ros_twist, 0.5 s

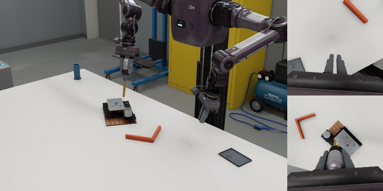R 506 -46 242, 22 10 -97, 34 -94 -2, 35. L 425 380 111, 11 -25 -96, -44 -88 17, 8. Base. Camera 1534 1290 842, -60 -70 -40, -76 65 -1

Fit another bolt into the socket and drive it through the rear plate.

right_twist: {linear: {x: 0.004, y: 0.003, z: -0.040}, angular: {x: -0.03, y: -0.02, z: 0.08}}
right_gripper: {position: 0.000}
left_twist: {linear: {x: -0.004, y: 0.206, z: -0.059}, angular: {x: 0.37, y: 0.24, z: 0.43}}
left_gripper: {position: 0.009}
cmd_vel: {linear: {x: 0.000, y: 0.000}, angular: {z: 0.000}}
